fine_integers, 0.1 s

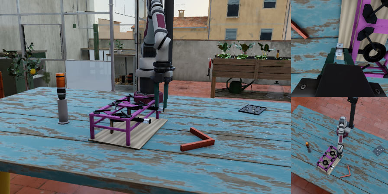R 396 154 95, 0 0 -100, -12 -99 0, 24. Camera 1343 339 364, -94 -25 -24, -26 97 1
39635,15359,9498,-31340,1870,73,2402

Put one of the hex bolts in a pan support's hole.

39536,15462,9998,-31337,1871,65,3302
